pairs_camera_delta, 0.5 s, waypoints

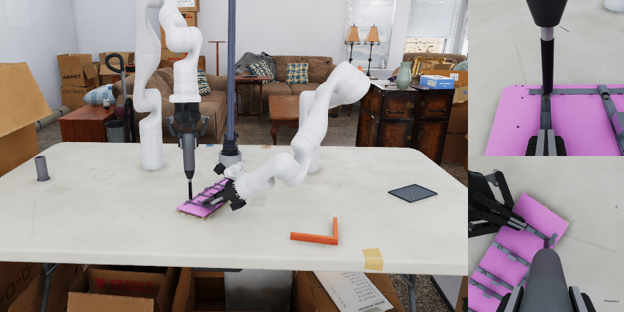R -144 -46 1204, 0 94 34, -100 2 -5, 38. L -80 146 1229, -73 35 58, 51 -28 81, 0. Camera 585, 0 -94 -33

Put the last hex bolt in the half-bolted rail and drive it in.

R: position x=+0 y=-13 z=-1 rotation rx=-0.1 ry=+0.1 rz=+0.0 grip=-9 | L: position x=+28 y=-30 z=-27 rotation rx=+1.6 ry=-1.2 rz=-4.9 grip=+13
